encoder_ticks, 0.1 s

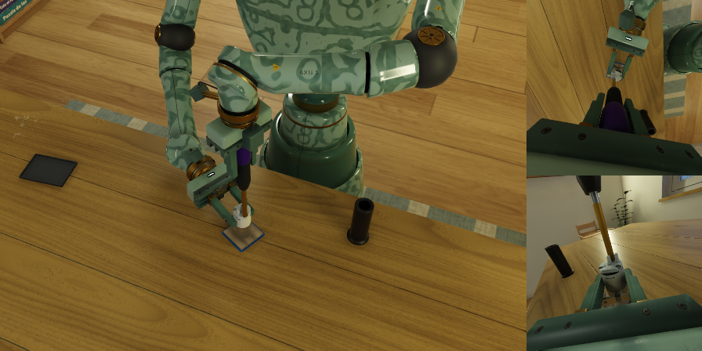R joints 17 18 -41 71 -58 35 -124, 471 -17 64, 49 86 -14, 87 -50 0, 35. L joints 88 9 -90 81 117 -105 -12, 481 -2 245, 1 -1 -100, -90 44 -1, 35. Torso joints 385. Base. Camera 1075 285 989, -60 -25 -76, -37 93 -1
2247,2257,1582,2857,1393,2451,636,35,3050,2155,1022,2965,3375,855,1916,35,385,0,0,2048

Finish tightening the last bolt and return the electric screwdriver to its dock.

2248,2256,1584,2856,1393,2450,635,33,3042,2154,1022,2960,3370,859,1909,25,385,0,0,2048
